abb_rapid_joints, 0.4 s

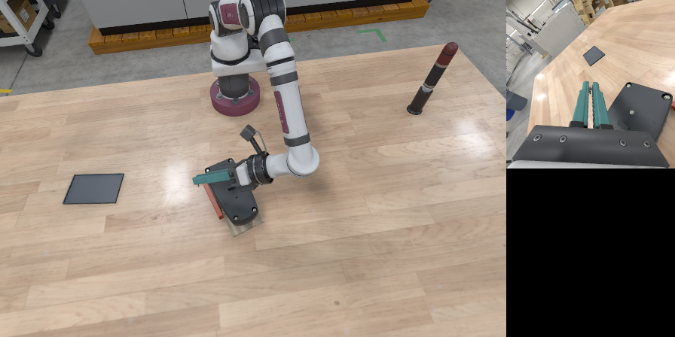R joints -12 57 84 -89 106 -29, 403 -115 137, -23 -89 -40, -68 44 -58, 6. Camera 769 -24 697, -56 5 -83, 14 99 -3
MoveAbsJ [-12.4,56.6,83.6,-88.8,106.4,-29.1], vmax, fine, tool0;
g_MoveTo 6.0;

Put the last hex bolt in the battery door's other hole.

MoveAbsJ [-22.0,59.4,87.2,-98.0,108.1,-49.7], vmax, fine, tool0;
g_MoveTo 0.0;
